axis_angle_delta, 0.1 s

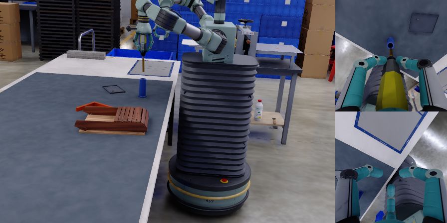R 370 -290 269, 1 0 -100, -100 1 -1, 40, tips 0 -28 132, 24 14 133, -24 14 132. L 443 203 271, 1 1 -100, 90 -43 1, 27, tips 0 21 144, 16 -9 144, -22 -13 145. Base. Camera 177 2300 652, 5 -94 -33, -100 -7 5

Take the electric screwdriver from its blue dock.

right position: 0.0 0.0 0.0; rotation: 0.62 0.05 0.79 0.1; gripper: 4.0; thumb: 0.0 0.0 0.0; index: 0.0 0.0 0.0; middle: 0.1 0.0 0.0
left position: -0.2 0.1 -3.4; rotation: 0.20 -0.98 0.00 1.4; gripper: 1.3; thumb: -0.1 -1.8 -1.0; index: -2.8 0.9 -1.8; middle: 3.7 2.0 -2.9
base: 0.0 0.0 0.0
